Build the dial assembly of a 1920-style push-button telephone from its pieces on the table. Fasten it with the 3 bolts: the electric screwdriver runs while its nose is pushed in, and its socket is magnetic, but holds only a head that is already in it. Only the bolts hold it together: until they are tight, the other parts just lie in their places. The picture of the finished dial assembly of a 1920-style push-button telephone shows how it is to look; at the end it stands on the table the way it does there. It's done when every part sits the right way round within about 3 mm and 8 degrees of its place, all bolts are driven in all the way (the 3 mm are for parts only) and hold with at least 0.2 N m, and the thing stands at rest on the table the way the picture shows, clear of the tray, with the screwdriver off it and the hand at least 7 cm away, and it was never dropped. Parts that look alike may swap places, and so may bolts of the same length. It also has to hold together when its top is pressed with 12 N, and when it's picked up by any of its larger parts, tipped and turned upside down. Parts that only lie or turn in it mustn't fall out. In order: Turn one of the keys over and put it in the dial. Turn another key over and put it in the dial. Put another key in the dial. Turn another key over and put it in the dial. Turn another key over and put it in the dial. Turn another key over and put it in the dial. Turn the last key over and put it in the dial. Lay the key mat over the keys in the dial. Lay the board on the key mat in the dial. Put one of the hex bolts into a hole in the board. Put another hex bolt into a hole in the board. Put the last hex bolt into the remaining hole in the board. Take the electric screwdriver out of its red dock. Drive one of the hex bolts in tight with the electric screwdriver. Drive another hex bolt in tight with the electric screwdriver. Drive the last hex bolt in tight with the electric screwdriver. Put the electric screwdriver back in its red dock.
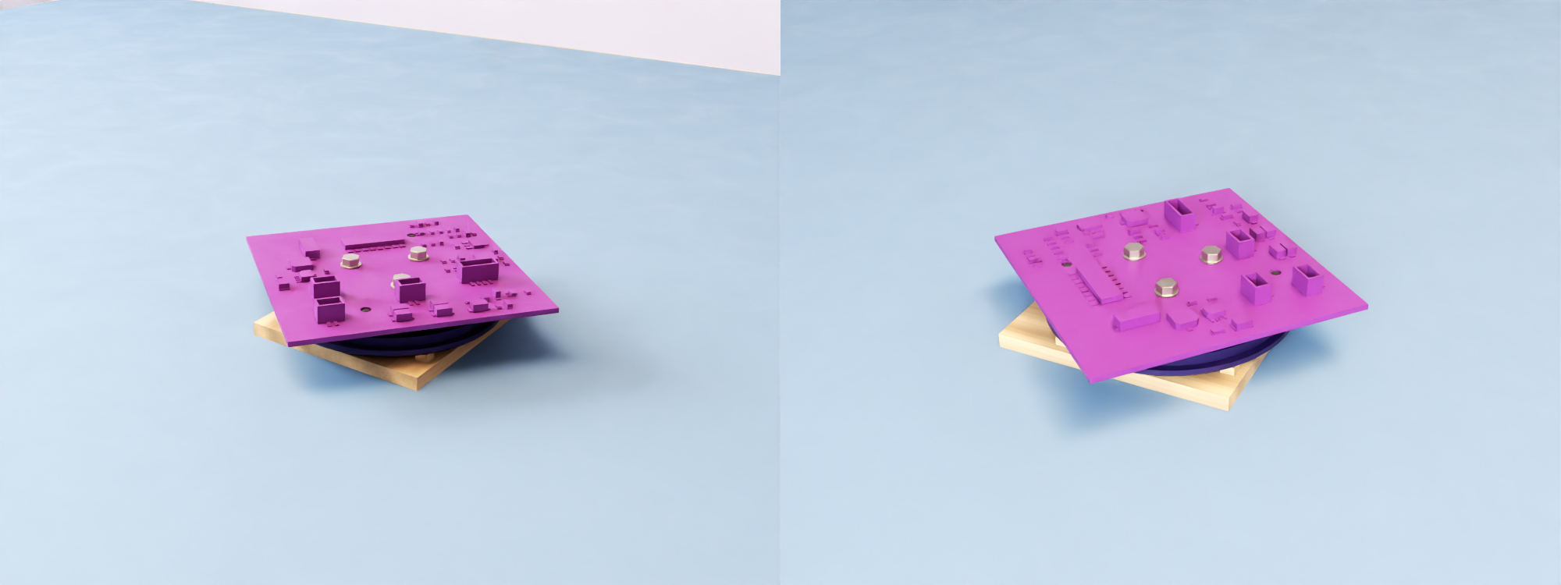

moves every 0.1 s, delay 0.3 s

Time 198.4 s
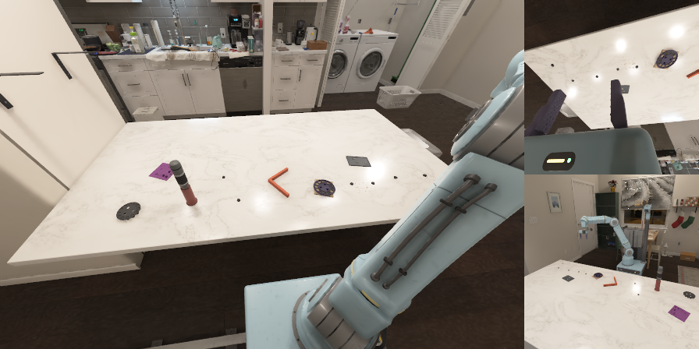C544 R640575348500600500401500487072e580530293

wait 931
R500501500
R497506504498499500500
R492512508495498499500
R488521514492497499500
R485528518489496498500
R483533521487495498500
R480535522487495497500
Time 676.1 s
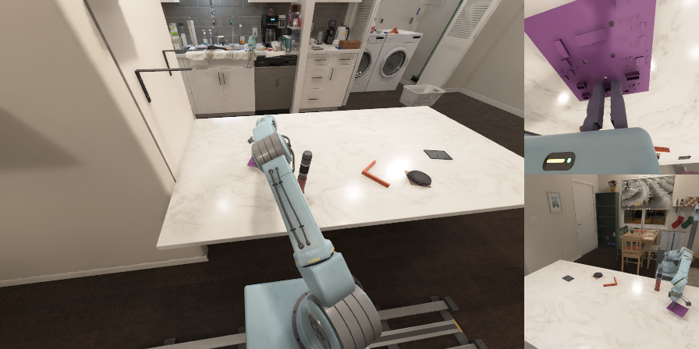C544 R509651425500600500532500595010e510575346

R539483491500512500500
R538483495499513500500
R530486498499511500500
R522489498500507500500
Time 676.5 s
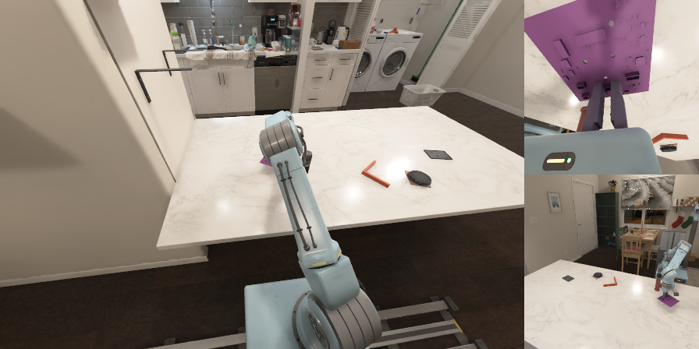C544 R527643419500600500546500589010e517565343

R511494499500504499500
R505497500
hold
hold
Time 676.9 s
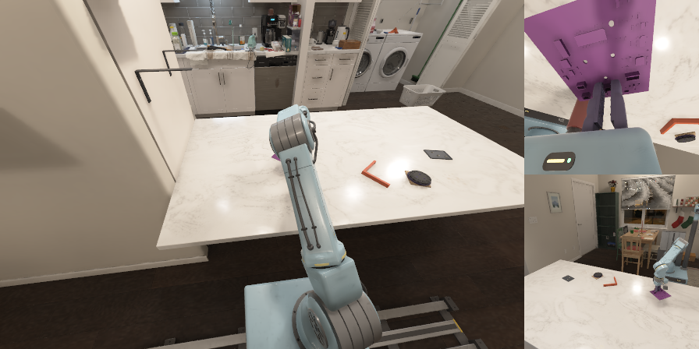C544 R539638418500600500558501581010e521563342

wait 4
B500498500
B500491500
B500482500
B500472500
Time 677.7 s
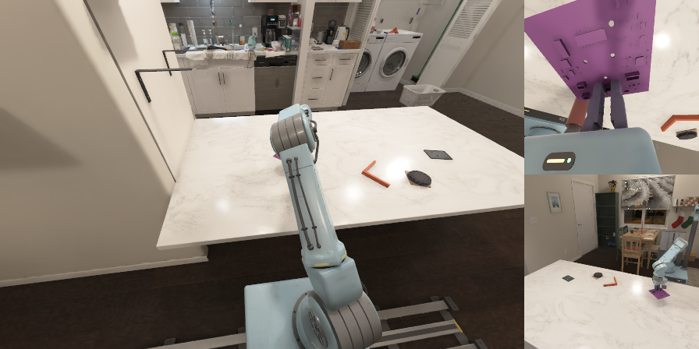C544 R539638418500600499559500581010e521563343

B500464500
B501456500
B501449500
B500443500
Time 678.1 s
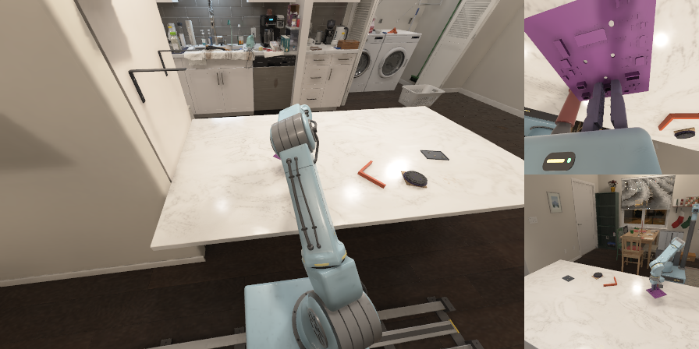C544 R540638418500600499559500581010e523563343

B500439500
B500436500
B500435500
B500435500
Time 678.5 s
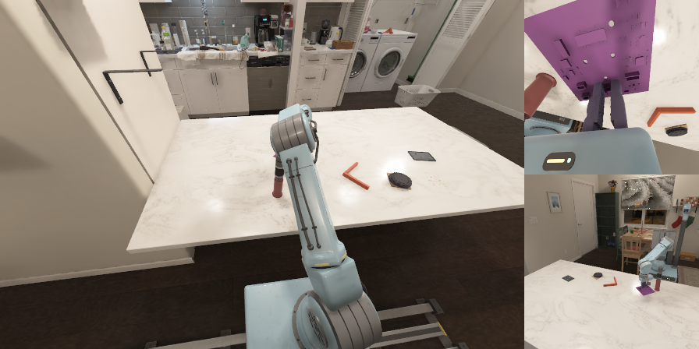C544 R540637418500600500559500581010e524563343

B500437500
B501439500
B501442500
B500448500
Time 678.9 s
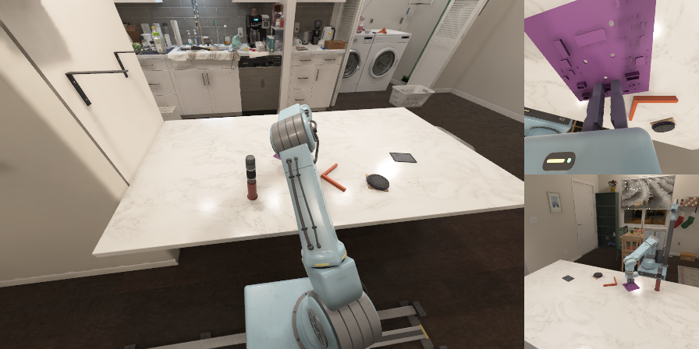C544 R539638418500600499559500581010e524563343

B500454500
B500460500
B500470500
B500479500
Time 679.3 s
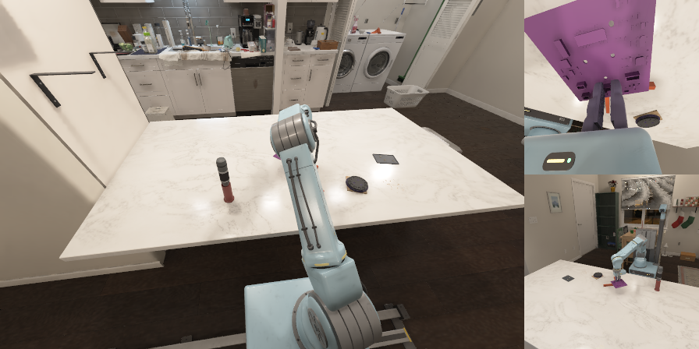C544 R539638418500600500559500581010e523563343

B500488500
hold
hold
hold
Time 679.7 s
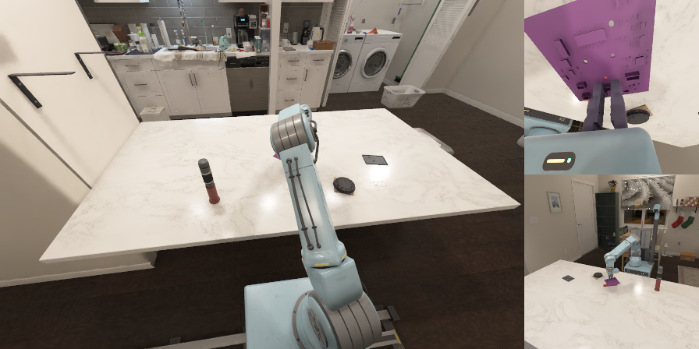C544 R539638418500600499559500581010e521563343

hold
hold
hold
hold
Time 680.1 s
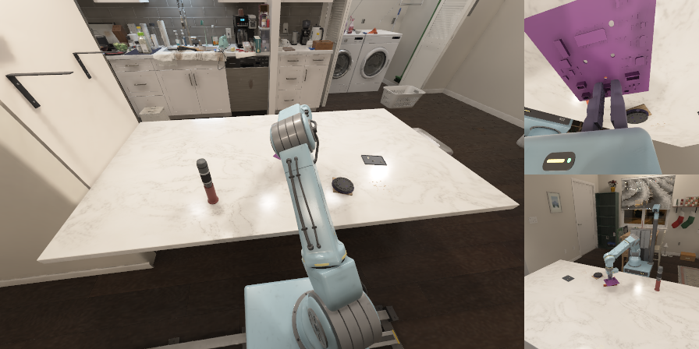C544 R539638418500600499559500581010e521563342

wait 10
R506500498500501500500
R516501495500502500500
R528503492500503500500
R537504490500504500500
R545504488500504500500
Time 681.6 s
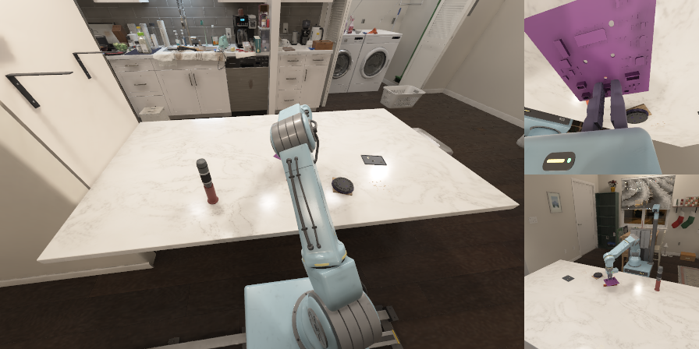C544 R541638417501600499560500580010e522562342

R547505487500505500500
R549505487500505500500
R549504487499505500500
R551504487500505500500
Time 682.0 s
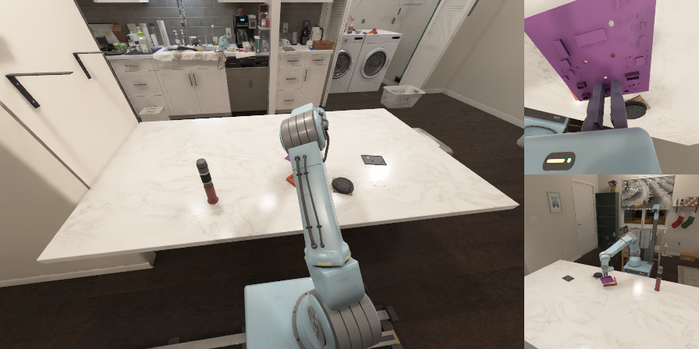C544 R559639413500600500564500577010e530560343

R549506488500505500500
R549506487500506500500
R549506486500506500500
R549505485500505500500
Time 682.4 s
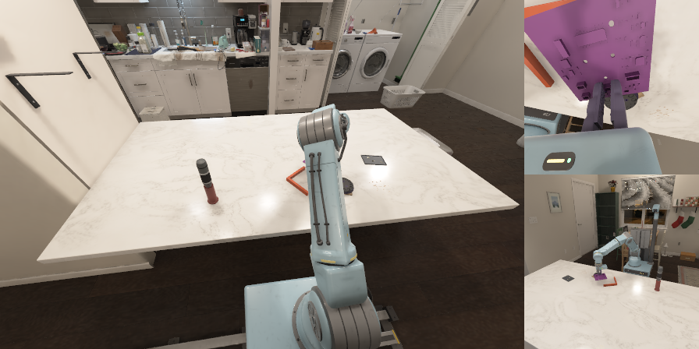C544 R581642408500600499570500571010e542560344

R549505486500505500500
R548505486500505500500
R546506487500505500500
R538508489500504499500
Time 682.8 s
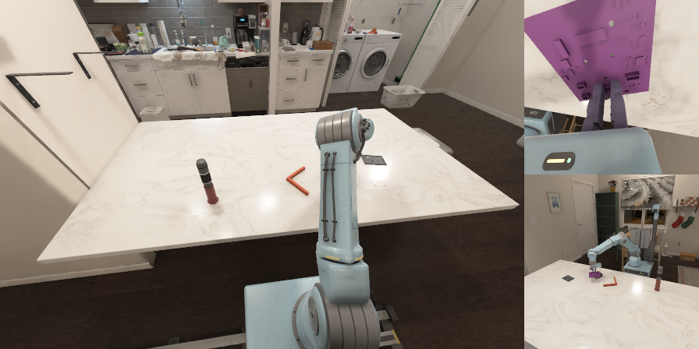C544 R602644402500600499576501565010e555563345

R525510493500502499500
R513507496500501500500
R505504498500501500500
R501500500
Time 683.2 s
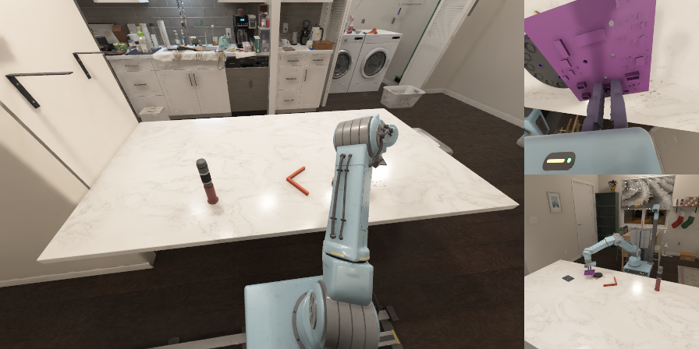C544 R620647397500600499580500560010e565567346

hold
R500500500
hold
hold
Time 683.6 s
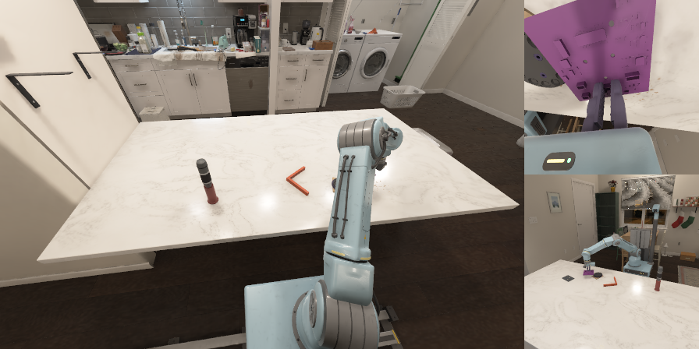C544 R623649396500600499580500559010e566567346

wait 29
R499500499
R491501495
R482502490
R476502485
R472502483500501500500
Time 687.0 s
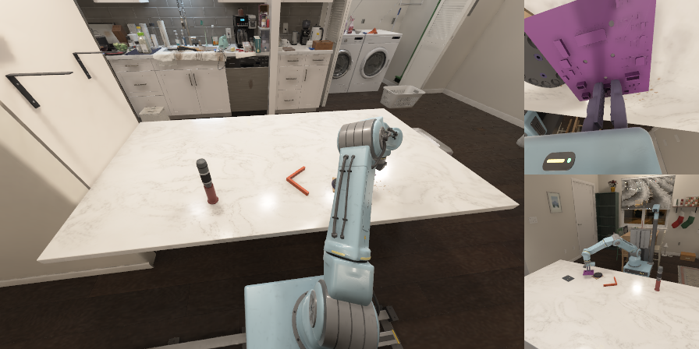C544 R622649396500600499580500559010e565566346

R471502482
R472503482
R477505485501500500500
R483507489
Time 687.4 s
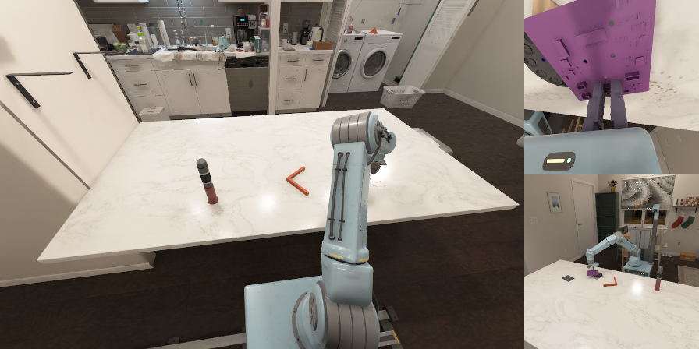C544 R611650389501600499581500559010e556559342

R490507494
R496506498
R499504500
R500502501
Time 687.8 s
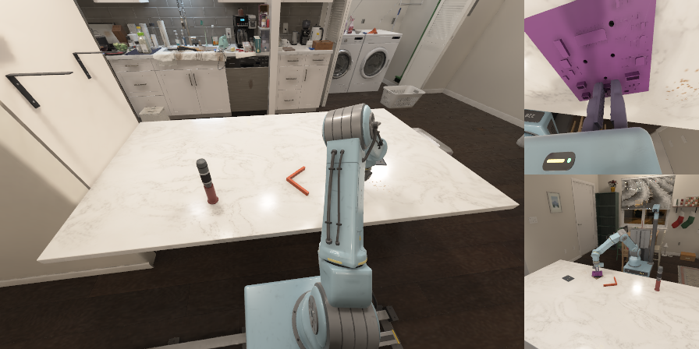C544 R602653383501600500581499559010e551555340

R499502501
hold
hold
R499502500
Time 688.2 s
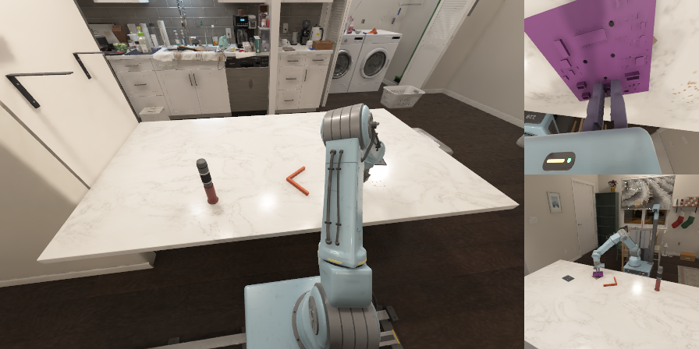C544 R602653383501600500581500559010e551555340

R500502500
R500502501
hold
hold
R500503501
R500504501
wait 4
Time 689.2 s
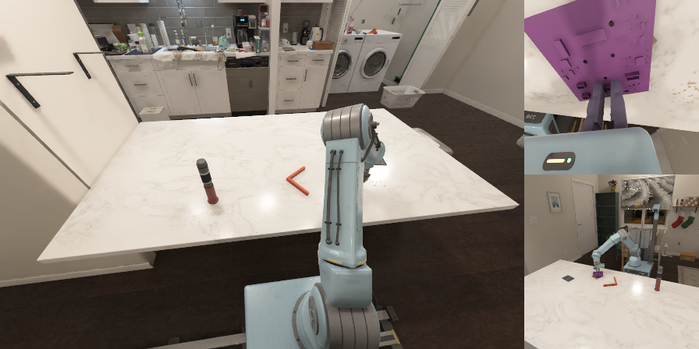C544 R602654383500600500581500559010e551555340

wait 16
R499503502
R499502502
R498502501500501500500
hold
R499502500
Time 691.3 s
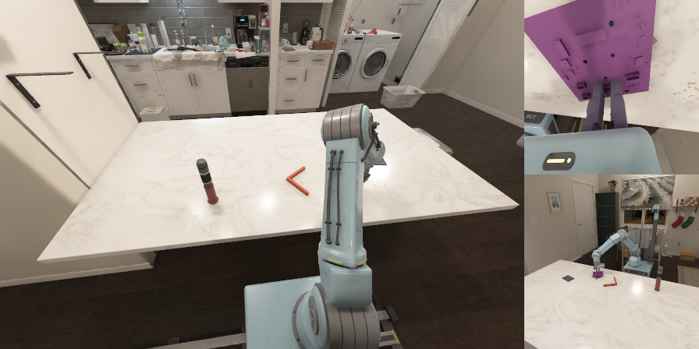C544 R602653383500600500581500559010e551555340

hold
R500502500
hold
hold
R501501500
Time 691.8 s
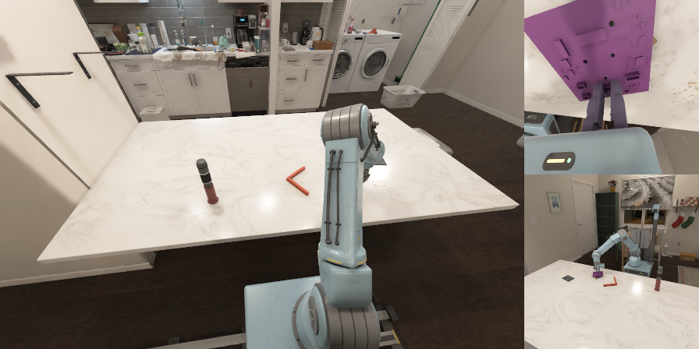C544 R602653383500600500581500558010e551555340

R501502501
hold
R500502501
hold
hold
R499502500
hold
hold
R500502499
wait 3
R500503500
hold
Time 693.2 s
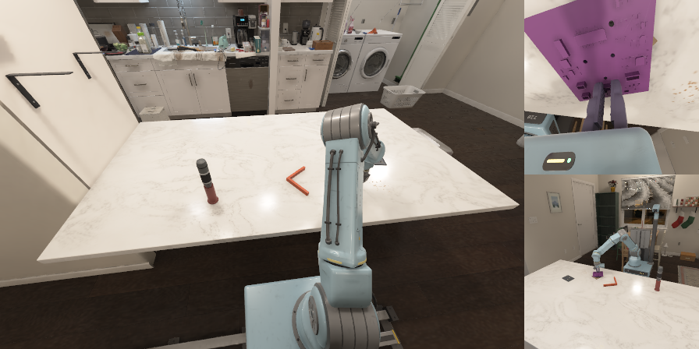C544 R602654383500600500581500558010e551555340

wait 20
R499502501
hold
hold
R499502500
R499502499
R500502499
hold
hold
R501502500
hold
R501502501
hold
R501502502
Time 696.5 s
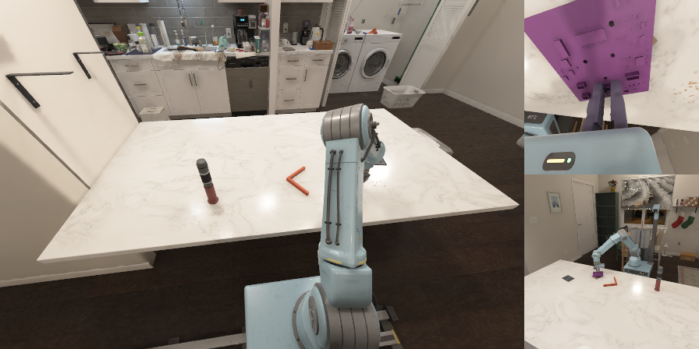C544 R602654383500600500581500558010e551555340

R500502502
hold
R500501500
R500501499
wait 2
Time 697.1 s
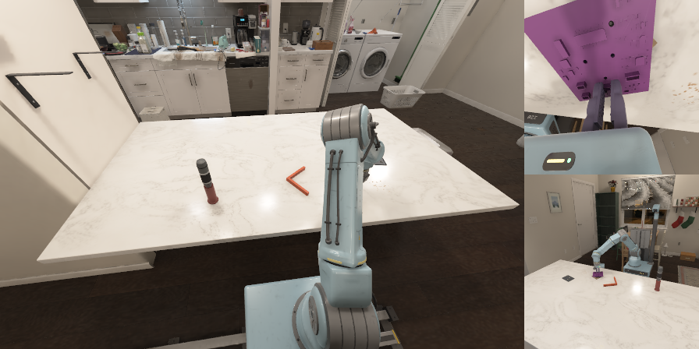C544 R602654383500600500581500558010e551556340

R501500498
hold
R501502499
hold
R501503500
hold
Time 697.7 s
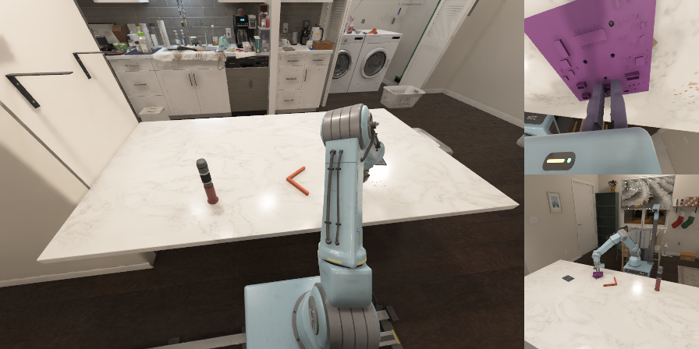C544 R602654383500600500581500558010e551555340

hold
hold
hold
hold
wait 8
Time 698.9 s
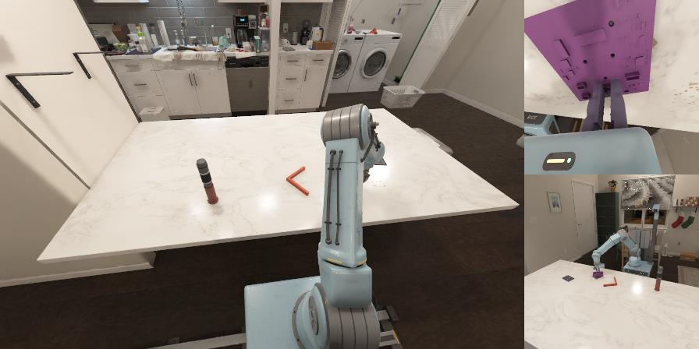C544 R602654383500600500581500558010e551555340

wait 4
R501503500500500500514
R501503500500500500508
R500503500
hold
R500502501
R500497500501500500500
